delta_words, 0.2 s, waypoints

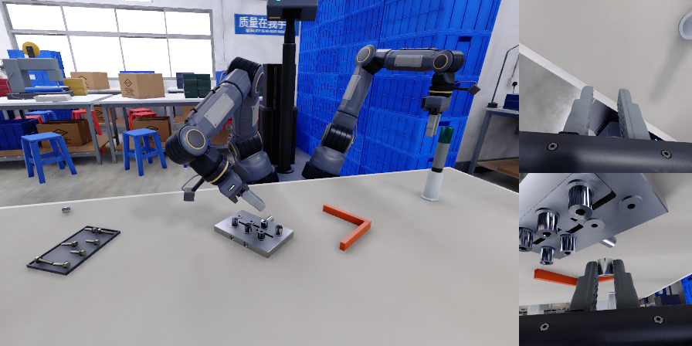R -2 307 586, 67 71 20, -29 0 96, 15. L 590 197 904, 0 100 -1, -73 -1 -69, 25. Base. Camera 369, 0 36 93, 100 0 0

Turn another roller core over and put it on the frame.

R left 25 down 6 near 11 tipaway 1 cw 3 tipright 5 close 7 L right 1 tipaway 0 B500500500
